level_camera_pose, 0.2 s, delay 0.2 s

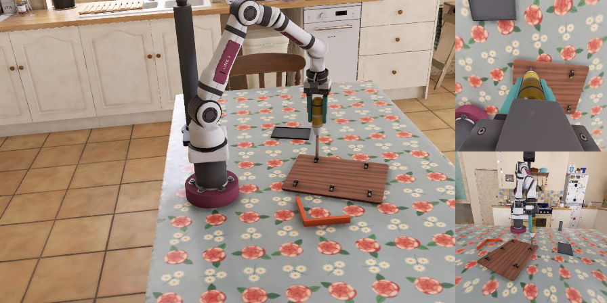R 258 654 1473, 3 100 6, 93 -1 -36, 36. Camera 819, -3 46 89, 100 7 0
R565664618503600506593499464036

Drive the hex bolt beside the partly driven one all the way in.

R565664618503600506593499464026
